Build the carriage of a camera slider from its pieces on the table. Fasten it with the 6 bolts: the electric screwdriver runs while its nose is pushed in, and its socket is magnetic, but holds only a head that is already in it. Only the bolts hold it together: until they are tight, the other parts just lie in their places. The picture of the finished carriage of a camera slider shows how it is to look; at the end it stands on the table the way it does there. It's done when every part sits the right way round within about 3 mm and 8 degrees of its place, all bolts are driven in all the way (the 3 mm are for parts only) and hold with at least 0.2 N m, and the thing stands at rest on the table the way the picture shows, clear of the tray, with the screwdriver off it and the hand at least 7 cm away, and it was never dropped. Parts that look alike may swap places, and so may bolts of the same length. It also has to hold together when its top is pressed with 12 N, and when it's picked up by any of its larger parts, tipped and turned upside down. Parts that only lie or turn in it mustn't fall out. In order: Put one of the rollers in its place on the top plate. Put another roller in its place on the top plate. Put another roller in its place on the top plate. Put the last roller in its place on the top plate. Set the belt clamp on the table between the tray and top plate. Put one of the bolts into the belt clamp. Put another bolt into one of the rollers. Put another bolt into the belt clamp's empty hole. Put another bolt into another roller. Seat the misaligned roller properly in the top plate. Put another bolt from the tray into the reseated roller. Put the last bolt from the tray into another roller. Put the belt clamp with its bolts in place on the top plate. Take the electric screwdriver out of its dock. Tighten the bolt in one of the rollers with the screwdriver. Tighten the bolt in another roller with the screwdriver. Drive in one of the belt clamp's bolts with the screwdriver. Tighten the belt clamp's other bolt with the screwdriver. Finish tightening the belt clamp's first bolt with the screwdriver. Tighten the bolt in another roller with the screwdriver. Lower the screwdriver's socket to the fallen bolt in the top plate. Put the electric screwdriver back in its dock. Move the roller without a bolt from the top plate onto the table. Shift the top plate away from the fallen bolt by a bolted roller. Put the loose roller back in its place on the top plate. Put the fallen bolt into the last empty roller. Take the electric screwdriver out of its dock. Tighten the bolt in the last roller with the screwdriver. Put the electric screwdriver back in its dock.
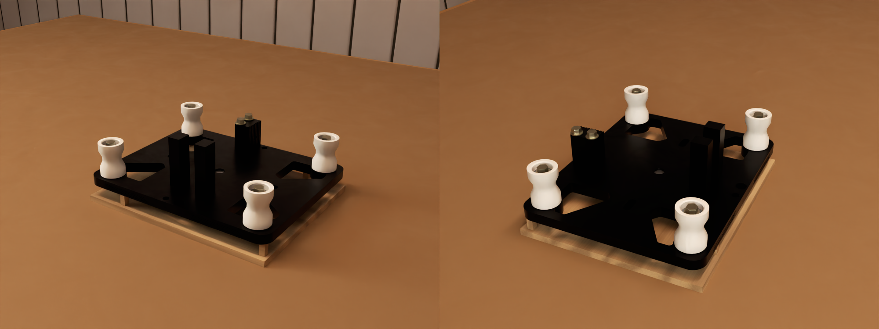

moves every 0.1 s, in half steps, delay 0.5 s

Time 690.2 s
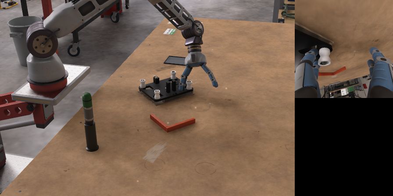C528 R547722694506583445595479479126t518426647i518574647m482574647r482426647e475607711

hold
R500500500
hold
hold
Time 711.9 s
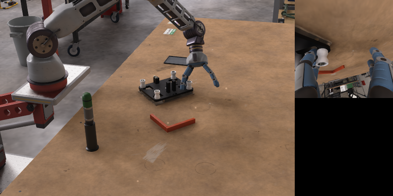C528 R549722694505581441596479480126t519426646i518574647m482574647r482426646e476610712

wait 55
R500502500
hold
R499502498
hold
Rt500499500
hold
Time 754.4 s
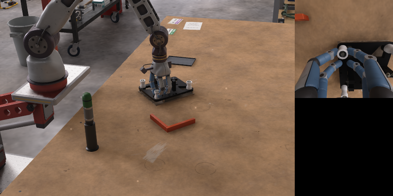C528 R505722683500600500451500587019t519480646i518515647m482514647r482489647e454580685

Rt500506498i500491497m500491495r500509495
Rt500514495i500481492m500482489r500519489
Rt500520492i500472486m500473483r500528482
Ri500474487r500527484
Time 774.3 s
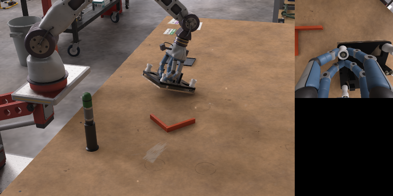C528 R513707686463592484453496588012t518484646i518513646m482506646r482497646e464589692

Ri498473485
Ri498473485
Ri498473485
Ri498473485
Ri498473485
Ri498473485
Ri498473485
Ri498473485
Rt500517493i498473485
Ri498473485
Ri498473485
Ri498473485
Ri498473485
Ri498473485
Ri498473485
Ri498473485
Ri497473485
Ri497473485
Ri497473485
Ri497473485
Ri497473485
Ri497473485
Ri497473485
Ri497473485
Ri497473485
Ri497473485
Ri497473485
Ri497473485
Ri497473485
Ri497473485
Ri497473485
Ri497473485
Ri497473485
Ri497473485
Ri497473485
Ri497473485
Rt501517492i497473485
Ri497473485
Ri497473485
Ri497473485
Ri497473485
Ri497473485
Ri497473485
Ri497473485
Ri497473485
Ri497473485
Ri497473485
Ri497473485
Ri497473485
Ri497473485
Ri497473485
Ri497473485
Ri497473485
Ri497473485
Ri497473485
Ri497473485
Ri497473485
Ri497473485
Ri497473485
Ri497473485
Ri497473485
Ri497473485
Ri498473485
Ri498473485
Ri498473485
Ri498473485
Ri498473485
Ri498473485
Ri498473485
Ri498473485
Ri498473485
Ri498473485
R497498499502500499500i498473485
R496500499501500497500i498473485
R492502496503500495500t500517492i498473485
R492504494504500492500i498473485
R489506491506500492500i498473485
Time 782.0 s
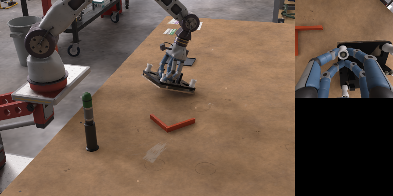C528 R513707686463592484453496588012t519484646i518513646m482506646r482497646e464589692

R486510490506500492500i498472485
R483512487505500490500i498472485
R482512485505500490500i498472485
R484510484505500490500i498472485
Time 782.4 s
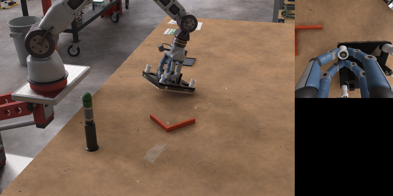C528 R512708686466593486452496588012t519484646i518513646m482506646r482497646e462587691

R484512484505500490500i498473485
R484512484507500489500i498473485
R486514484507500489500i498473485
R487514487505500490500i498473485
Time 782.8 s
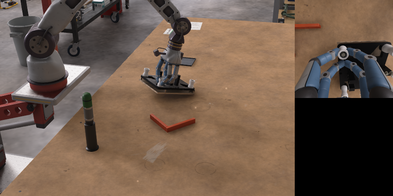C528 R509711683473596490452495588012t519484646i518513646m482506646r482497646e459584689

R488512489505500490500i498473485
R488510489506500492500i498473485
R490508491506500492500i498472485
R492508494503500491500i498473485
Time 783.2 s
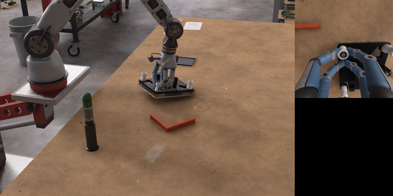C528 R506715680481598495452495587012t519484646i518513646m482506646r482497646e456582686

R492508494501500491500i498473485
R492508496501500491500i498473485
R495506497500498494500i498473485
R497504497500498494500i499473485
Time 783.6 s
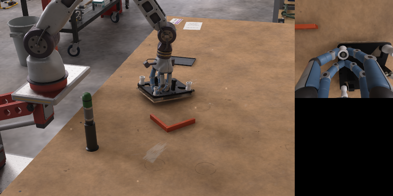C528 R504718679488599499451495587012t519484646i518513646m482506646r482497646e455580684

R497504499500500494500i499473485
R496504499500500494500i499473485
R497502499i499473485
R497502499499500498500i499473485
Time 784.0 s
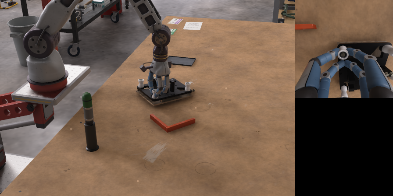C528 R503720678494600500451497587012t519484646i518513646m482506646r482497646e453579683

R499500498501500496500i499473485
R498500501i499473485
R498500501499500498500i499473485
Ri499473485
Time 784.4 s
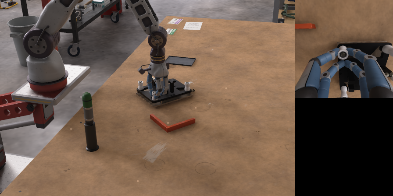C528 R502722678498600500450499587012t519484646i518512646m482506646r482497646e453579682

Ri499474486
R500498500500500500500i499474486
Ri499474486
Ri499474486
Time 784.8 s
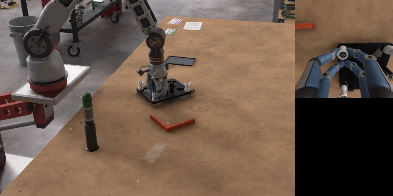C528 R502722678501600500451500587012t519484646i518512645m482506646r482497646e453579682

Ri499474486
Ri499474486
Ri499474486
Ri499474486
Ri499474486
hold
hold
hold
hold
hold
hold
hold
Rt499518492
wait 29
Ri500475487
hold
hold
hold
hold
hold
hold
hold
hold
hold
hold
hold
hold
hold
hold
hold
hold
hold
R500496500
R502494499499500503500
R503492501497500505500
R503490501498500507500
R502488499498500507500
R499488496
R496490493499500504500
R494492489499500504500
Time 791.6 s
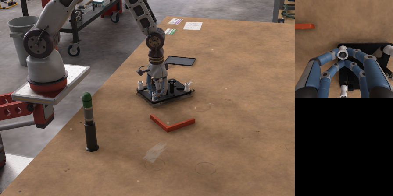C528 R502722678500600500451500587012t519484646i518512645m482506646r482497646e453579682

R494496487i500474486
R491496486
R489498485
R489498485499500498500
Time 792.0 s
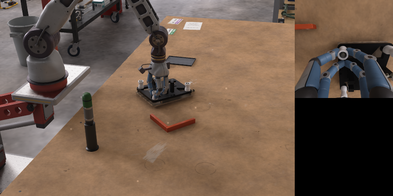C528 R502720678496600499451499587012t518484646i518512646m482506646r482497646e453579682

R490500489
R493500492501500497500
R496502493501500496500
R496502493501500496500
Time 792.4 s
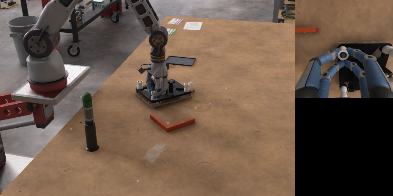C528 R501720675495600499451498587012t518484646i518513646m482506646r482497646e452579681

R496502495501498496500
R496500495
R497500497501500497500
R497502499501500497500
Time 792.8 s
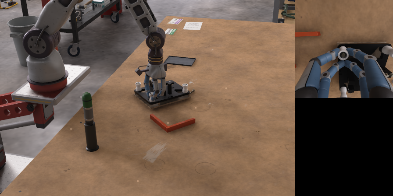C528 R499721673497600500451499587012t518485646i518513646m482506646r482497646e452578680

R497502499i499474486
R497500499499500498500i499474486
hold
Ri499474487
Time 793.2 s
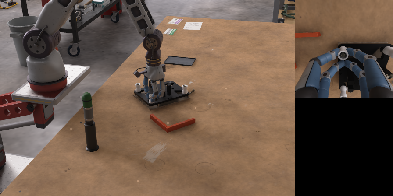C528 R499722672500600500450500587012t518484646i518512646m482506646r482497646e451578679

Ri499474487
Ri499474487
Ri499474487
Ri499474487
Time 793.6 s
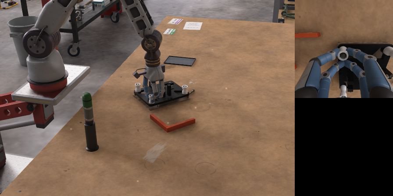C528 R499722672502600501451500587012t518484646i518512645m482506646r482497646e451578679

Ri499474487
Ri499474487
Ri499474487
Ri499474487
Ri499474487
Ri499474487
Ri499474487
Ri499474487
Ri499474487
Ri499474487
Ri499474487
Ri499474487
Ri499474487
Ri499474487
Ri499474487
Ri498474487
Ri498474487
Ri498474487
Ri498474487
Ri498474487
Ri498474487
Ri498474487
Ri498474487
Ri498474487
Ri498474487
Ri498474487
Ri498474487
Ri498474487
Ri498474487
Ri498474487
Ri498474487
Ri498474487
Ri498474487
Ri498474487
Ri498474487
Ri498474487
Ri498474487
Ri498474487
Ri498474487
Ri498474487
Ri498474487
Rt501517492i497474487
Ri497474487
Ri497474487
Ri497474487
Ri497474487
Ri497474487
Ri498474487
Ri498474487
Ri498474487
Ri498474487
Ri498474487
Ri498474487
Ri498474487
Ri498474487
Ri498474487
Ri498474487
Ri498474487
Ri498474487
Rt500509496i499486494m500486493r500515492
Rt499500500i500499500m500499500r500501500
Rt500499500i500501500m500501500r500499500
hold
R500502500t501500499i500500499m500500499r500500499
R500502500t500499500m500500499r500499500
Rt500495500i500504500m500504500r500496500
Rt500490500i500510500m500512500r500488500
Rt500488501i500514501m500517501r500482501
Rt499492501i500509501r500483501
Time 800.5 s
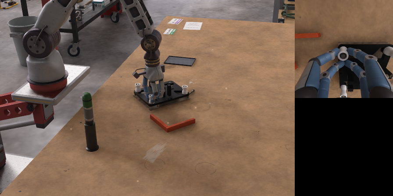C528 R499722672502600501451500587016t519483646i518515646m482509646r482494646e451578678

Rt499497500
Rt500501500
R500490500t500502500
R499472498t500503501
R502450506500502500500t500502500
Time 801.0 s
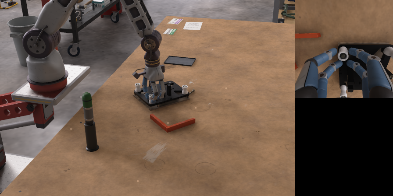C528 R499722672502600501451500587036t519472646i518525646m482521646r482482647e451578678

R504434520500506500500
R510438541500516500500
R511456564500528500500
R515478582501536502500
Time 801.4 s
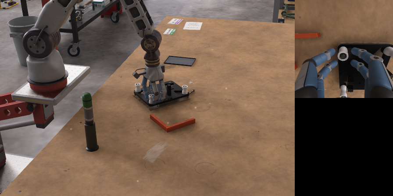C528 R498721672502600501451500587039t519472646i518527647m482526647r482474647e449576679

R514486586501540502500
R514492584501540502500
R512492585502540499500
R514494584502540499500
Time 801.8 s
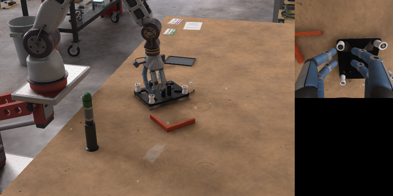C528 R500709677502600500458500591037t519474646i518527647m482526647r482474647e442571684

R514494586500540500500
R512496587501540502500
R514496586500540500500
R513498582502540499500
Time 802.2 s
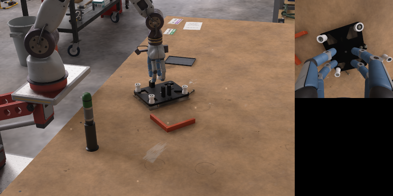C528 R502706695501600500485500599037t519474646i518527647m482526647r482474647e442571693

R512500585502540499500
R511506583501540502500
R512516580501540502500
R510532568500536500500
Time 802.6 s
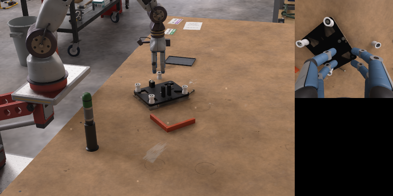C528 R505705713501600499514500599037t519474646i518527647m482526647r482474647e443572701

R506550555502528499500
R503558535502518499500
R501556516
R499540504
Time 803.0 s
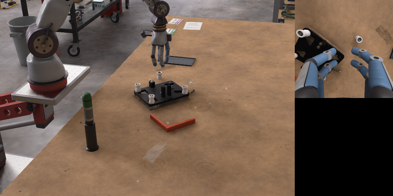C528 R508706730500600499541501591037t519474646i518527647m482526647r482474647e446576710

R500520500
R500504500
hold
hold
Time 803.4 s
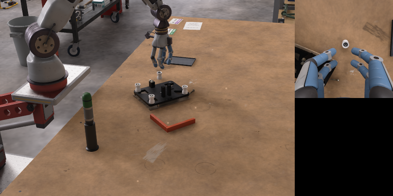C528 R509716740500600499557500582037t519474646i518527647m482526647r482474647e452583716

hold
hold
hold
hold
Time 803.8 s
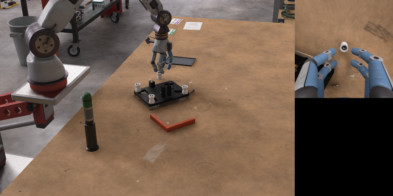C528 R509720741500600500557500582037t519474646i518527647m482526647r482474647e453584717

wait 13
R500510500
R501522502
R501532502
R500532500
R500528500
R500524500
R501514502
hold
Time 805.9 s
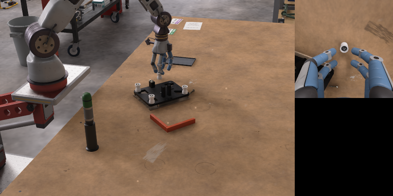C528 R509723741500600500557500582037t519474646i518527647m482526647r482474647e455586718

hold
Rt500501500i500499500m500498500r500502499
Rt500504500i500495500m500495500r500506499
Rt500508500i500492500m500492500r500509500
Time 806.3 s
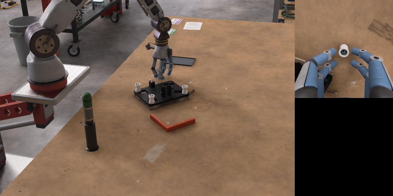C528 R509728741500600500557500582037t519474646i518527647m482526647r482474647e458589719

Rt500510500i500489500m500489500r500511500
Rt500510500i500489500m500494500r500505500
Rt500505500i500495500m500494500r500505500
Rt500501499i500497499m500497499r500502499
Rt500504497i500492496m500492497r500508497
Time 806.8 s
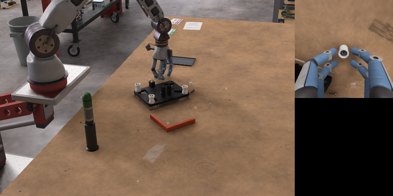C528 R509728741500600500557500582030t519477646i518523647m482522647r482478647e458589719

Rt500509496i500486494m500488495r500512495
Rt500511496i500485494m500487495r500513495
hold
hold
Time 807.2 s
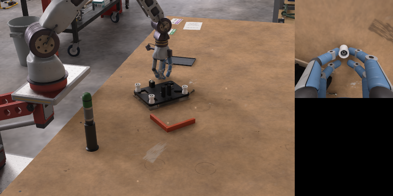C528 R509728741500600500557500582018t519483647i518517647m482515647r482485647e458589719

Ri500485495
hold
hold
hold
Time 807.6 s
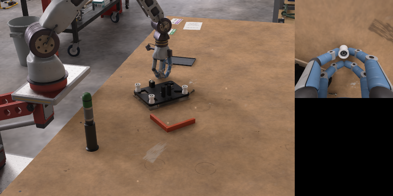C528 R509728741500600500557500582015t519485646i518516646m482506643r482494643e458589719

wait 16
R500494500
R500478500
R500460494500506500500
R504446482500518500500
R509444465500528500500
R515452451500534500500
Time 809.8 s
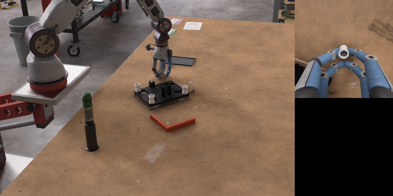C528 R509728741500600500557500582015t519485646i518515646m482506643r482494643e458589719

R520466440500536500500
R524476433499536498500
R525484430499536498500
R523494431499536498500
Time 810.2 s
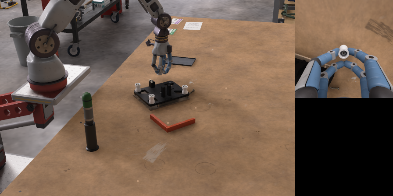C528 R510720738501600500563500578015t519485646i518515646m482506643r482494643e453583715

R523506442500530500500
R519520458500518500500
R514532474500508500500
R508532487
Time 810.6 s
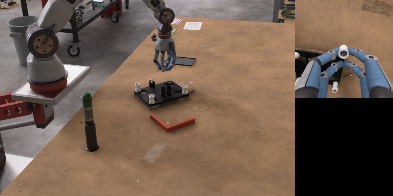C528 R514713726502600500581499559015t519485646i518515646m482506643r482494643e452580707

R503524495
hold
hold
hold
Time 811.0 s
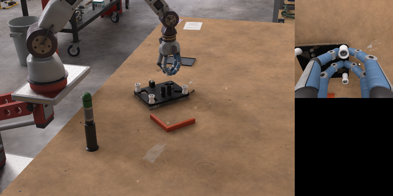C528 R518715715501600500590499544015t519485646i518515646m482506643r482494643e456583702

hold
hold
hold
hold
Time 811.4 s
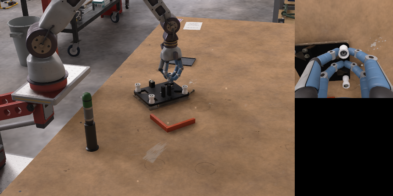C528 R519719714502600500590499543015t519485646i518515646m482506643r482494643e458584702

hold
hold
hold
R500500500500502500500
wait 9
R500504500
R500512500497500499500
R500514500
R500510500i500485494
R500506500
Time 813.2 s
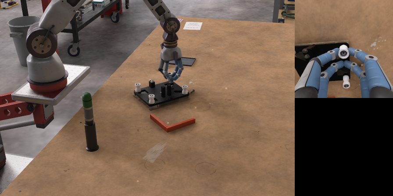C528 R519719714502600500591499542015t519485646i518515646m482506643r482494643e458584702

hold
hold
hold
Ri500486494
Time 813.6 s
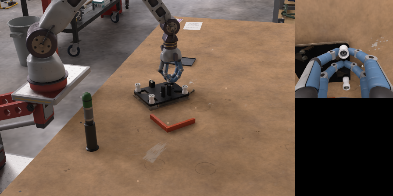C528 R519721714502600499590498543015t519485646i518515646m482506643r482494643e459585703

hold
hold
hold
hold
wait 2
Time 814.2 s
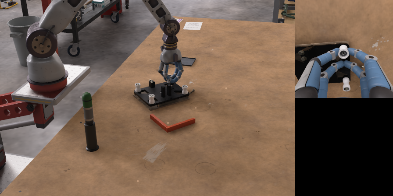C528 R519722714502600499590498543014t519485646i518515646m482506643r482494643e459585703

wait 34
Ri500487495
hold
hold
hold
hold
hold
Rt500508497i500490496m500496498r500505498
Rt500503499i500496499m500498499r500502499
Rt500499500i500501500m500501500r500499500
hold
Rt500499500m500501500r500499500
Rt500499500i500501500m500501500r500499500
Rt500497500i500503500m500503500r500497500
Rt500492500i500507500m500510501r500490501
Rt500490500i500509500m500516502r500485502
